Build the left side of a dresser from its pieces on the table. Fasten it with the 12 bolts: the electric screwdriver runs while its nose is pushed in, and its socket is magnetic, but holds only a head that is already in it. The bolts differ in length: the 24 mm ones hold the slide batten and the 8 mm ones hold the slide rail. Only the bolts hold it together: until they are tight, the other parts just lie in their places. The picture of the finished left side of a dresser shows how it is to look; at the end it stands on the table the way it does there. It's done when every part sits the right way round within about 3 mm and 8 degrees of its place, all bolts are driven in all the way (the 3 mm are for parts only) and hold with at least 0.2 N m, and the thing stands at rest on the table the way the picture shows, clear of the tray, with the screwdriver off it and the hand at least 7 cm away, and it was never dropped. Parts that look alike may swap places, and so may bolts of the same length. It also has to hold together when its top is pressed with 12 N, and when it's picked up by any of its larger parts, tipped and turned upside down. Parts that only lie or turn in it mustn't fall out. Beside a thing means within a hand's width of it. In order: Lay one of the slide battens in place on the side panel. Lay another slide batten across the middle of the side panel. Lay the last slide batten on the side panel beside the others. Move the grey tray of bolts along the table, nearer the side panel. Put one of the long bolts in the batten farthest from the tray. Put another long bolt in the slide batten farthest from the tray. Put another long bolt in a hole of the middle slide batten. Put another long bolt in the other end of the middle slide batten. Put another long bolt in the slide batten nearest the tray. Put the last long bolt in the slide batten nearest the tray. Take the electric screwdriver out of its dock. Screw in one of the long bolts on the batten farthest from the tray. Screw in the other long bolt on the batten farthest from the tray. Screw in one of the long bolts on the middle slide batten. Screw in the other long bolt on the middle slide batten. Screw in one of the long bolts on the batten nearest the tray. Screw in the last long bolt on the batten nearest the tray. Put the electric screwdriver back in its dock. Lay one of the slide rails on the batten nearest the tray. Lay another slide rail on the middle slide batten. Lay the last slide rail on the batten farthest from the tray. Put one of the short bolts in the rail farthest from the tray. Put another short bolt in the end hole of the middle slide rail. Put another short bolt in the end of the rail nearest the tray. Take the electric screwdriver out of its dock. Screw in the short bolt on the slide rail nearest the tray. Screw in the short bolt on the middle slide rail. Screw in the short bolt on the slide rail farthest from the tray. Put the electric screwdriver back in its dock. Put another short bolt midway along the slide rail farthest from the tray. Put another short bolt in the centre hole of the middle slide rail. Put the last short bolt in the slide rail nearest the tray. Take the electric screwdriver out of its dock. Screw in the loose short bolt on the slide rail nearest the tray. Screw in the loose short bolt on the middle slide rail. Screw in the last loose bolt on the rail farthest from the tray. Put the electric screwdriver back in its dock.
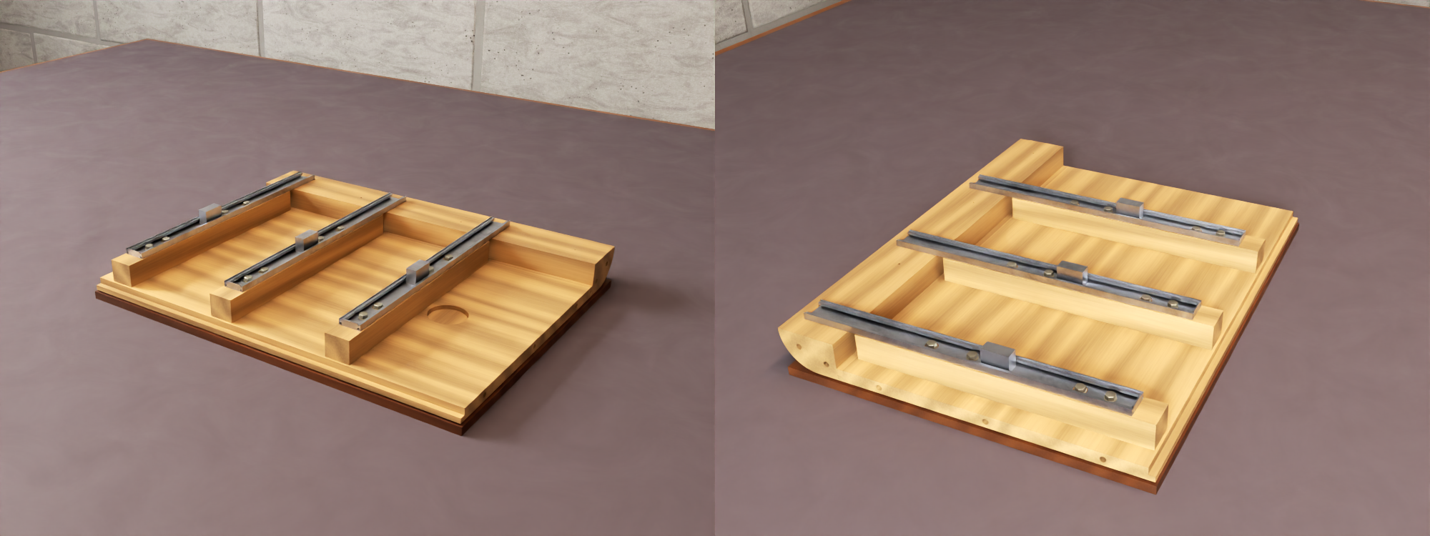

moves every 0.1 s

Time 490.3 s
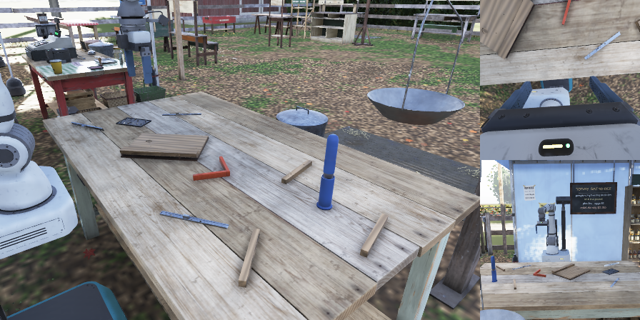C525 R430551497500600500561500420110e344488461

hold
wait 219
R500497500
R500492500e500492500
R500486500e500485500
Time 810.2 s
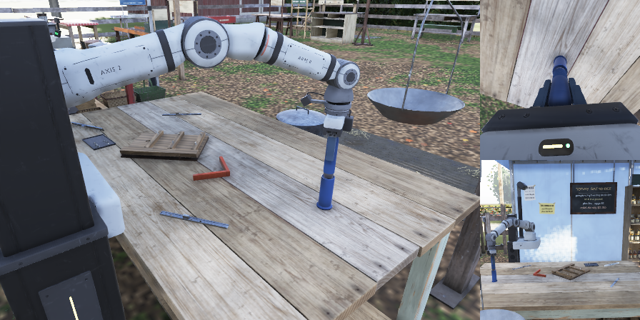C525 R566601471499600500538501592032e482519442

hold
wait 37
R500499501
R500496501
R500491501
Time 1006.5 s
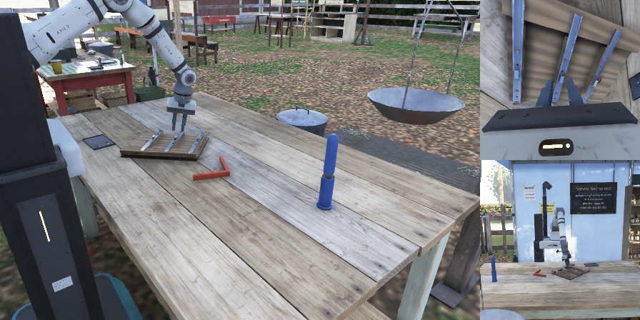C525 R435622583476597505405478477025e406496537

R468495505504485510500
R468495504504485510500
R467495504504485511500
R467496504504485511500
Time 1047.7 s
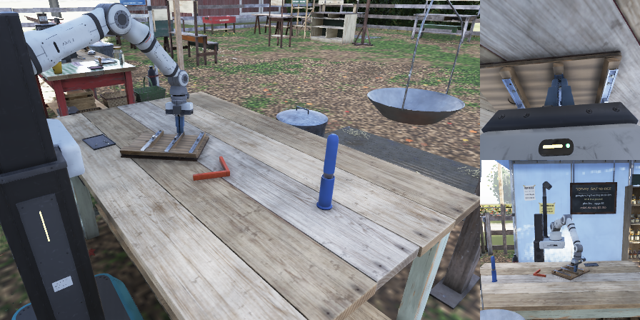C525 R436633602499599485599500488005e397514554

hold
R500500500500500500514
R500500500500500500508
hold
hold
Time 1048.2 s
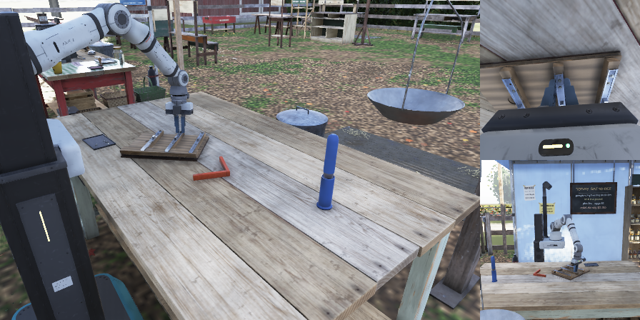C525 R436633602499599485599499487018e397514554

hold
hold
hold
hold
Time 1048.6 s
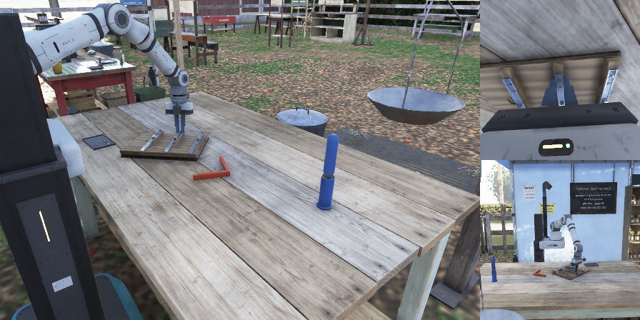C525 R436633602499599485599500488013e397514554

hold
hold
hold
hold
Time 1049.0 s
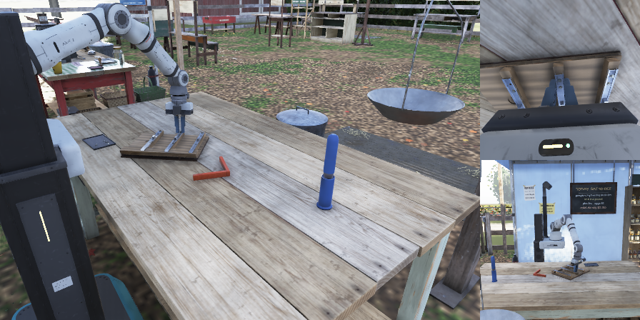C525 R436633602499599485599500488013e397514554

hold
hold
hold
hold
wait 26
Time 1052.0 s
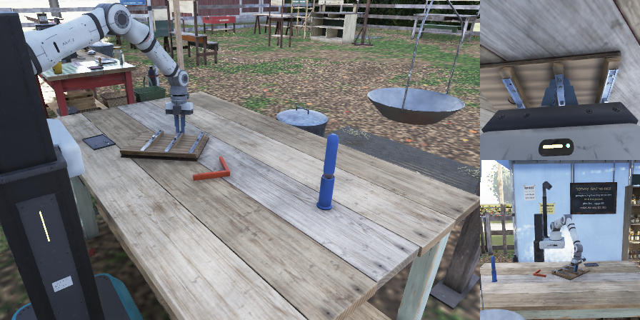C525 R436633602499599485599500488013e397514554

hold
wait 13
R500499500
R499497500
R497493500
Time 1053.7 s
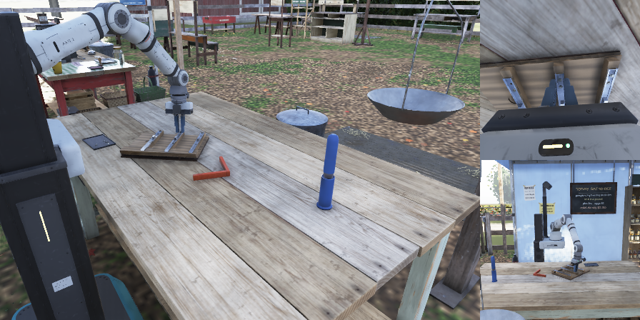C525 R436632602499599485599500487013e397513553

R495488499499501501512
R487486497496503502500
R478487495493505502500
R468489494490507503500
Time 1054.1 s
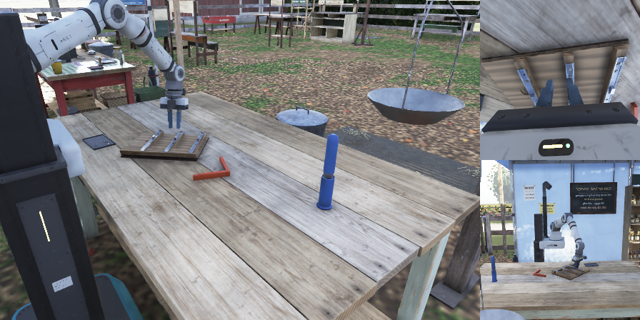C525 R430627601496598480599501483025e394509554

R462490493488509504500
R458492492486510505500
R456493491486510505500
R456495492486510505500
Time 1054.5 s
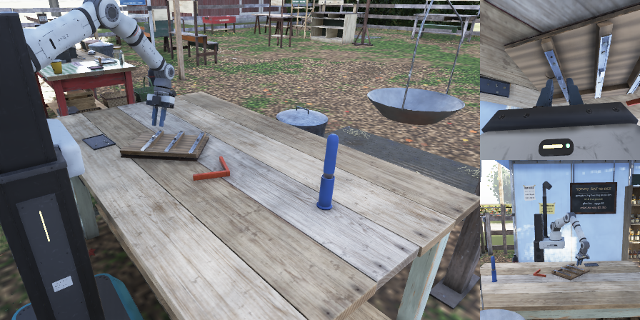C525 R410623597484591461595502468025e388509558

R456496493486510505500
R456499494485510505500
R456501494485510505500
R455503493486510505500
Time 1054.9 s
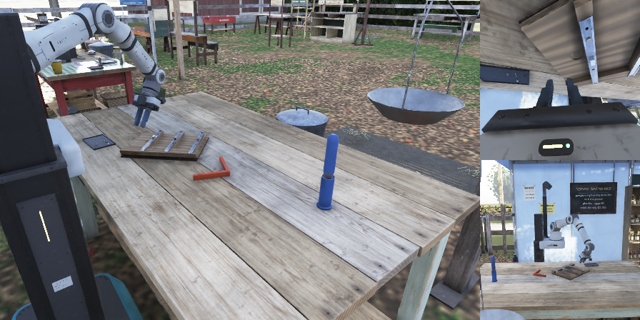C525 R391623595472579445589500453025e381514562

R455504492486510505500
R456506492486510505500
R456509494486510505500
R456510494486510505500
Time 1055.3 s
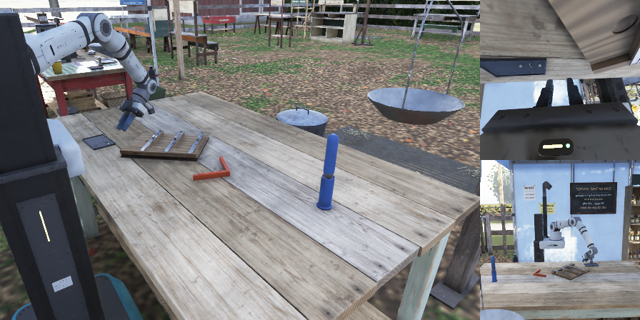C525 R372626592458564436581494442025e376521567

R455511494486510505500
R456512495487510505500
R458513495487510505500
R464513495489509504500
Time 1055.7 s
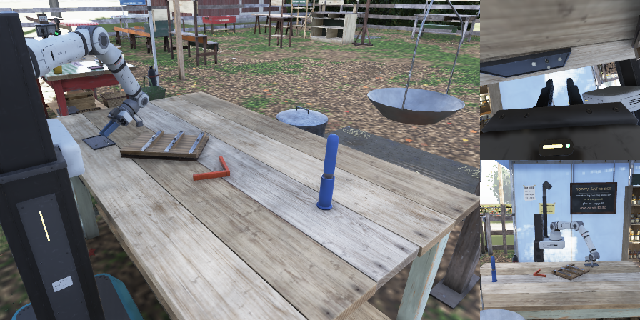C525 R353631589445547431573486432025e370532571

R472512496491507503500
R482509498495504502500
R491507499498502502500
R497504499499501501500
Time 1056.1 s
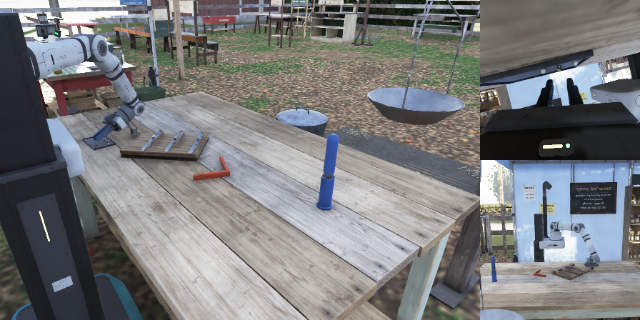C525 R346635589440541431569484430025e367539572

hold
R500500500
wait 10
R500500500500500500487
hold
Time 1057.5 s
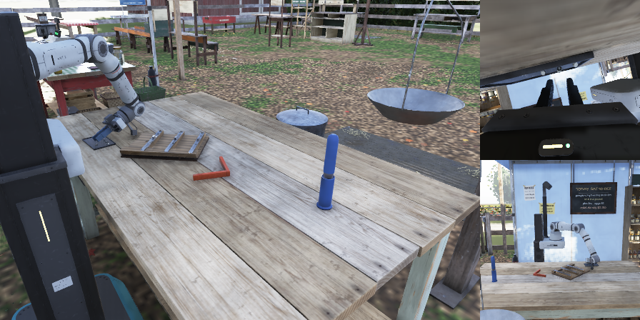C525 R346635589440541431569484430024e367539572

hold
hold
hold
R500501500
R501502499
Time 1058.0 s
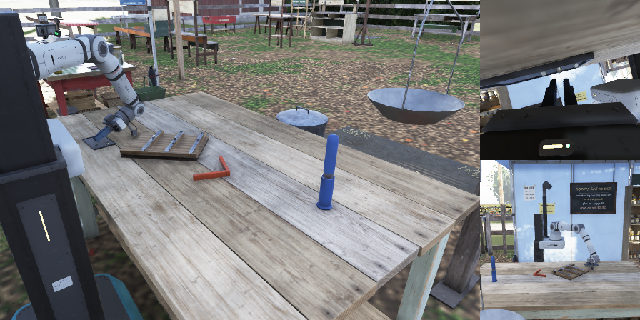C525 R346636589440541431569484430012e367539572

R501504498
R501506498
R501507499
R500506500
